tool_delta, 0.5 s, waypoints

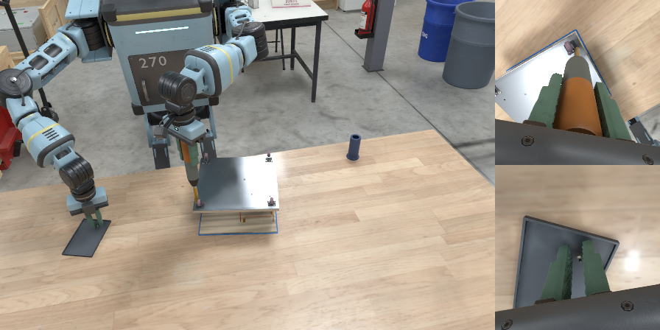R -524 912 876, 0 100 0, 93 0 37, 13. L -184 640 846, 0 100 -1, -74 1 68, 34. Base. Camera 927, -2 62 78, 100 4 0

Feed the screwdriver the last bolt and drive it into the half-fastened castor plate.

R497500500 L500500505500500500467 B500500500
